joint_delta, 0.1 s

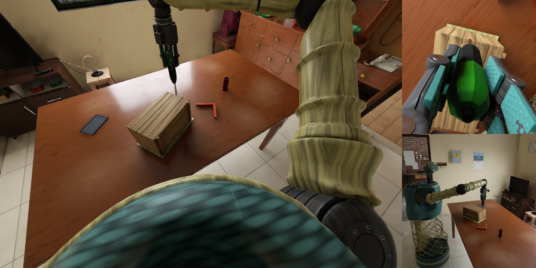R joints 117 30 73 91 -68 -87 105, 786 -72 346, 1 1 -100, -75 -66 -1, 31. Torso joints 598. Base. Head -17 54. Camera 119 -22 677, 56 -17 -81, -28 -96 0

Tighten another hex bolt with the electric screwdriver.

R496500498500500502499490 B500500500
